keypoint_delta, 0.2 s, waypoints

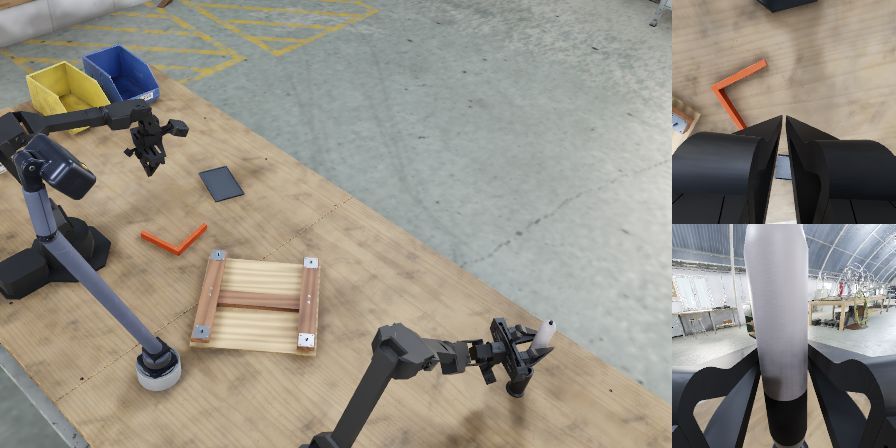R 597 1151 868, 98 -4 18, 18 0 -98, 32. L -391 1153 1365, 0 100 0, -55 0 83, 3. Camera 1339, 7 69 72, 99 -10 0

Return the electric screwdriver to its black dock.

R500510500502502491499502511 L501500500499500501499501500
